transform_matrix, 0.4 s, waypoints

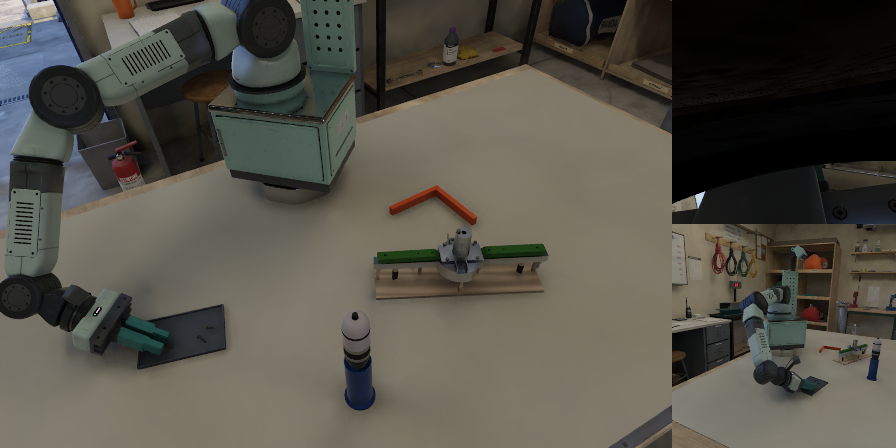R 506 -45 21, -11 90 -41, -99 -12 0, 11. Camera 799 422 670, -68 -28 -68, -32 94 -7
matrix: 0.054 -0.992 -0.110 0.506 -0.410 -0.122 0.904 -0.045 -0.910 -0.004 -0.414 0.021; gripper: 0.011

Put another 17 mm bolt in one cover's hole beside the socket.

matrix: 0.055 -0.992 -0.109 0.506 -0.413 -0.123 0.902 -0.046 -0.909 -0.005 -0.417 0.021; gripper: 0.000
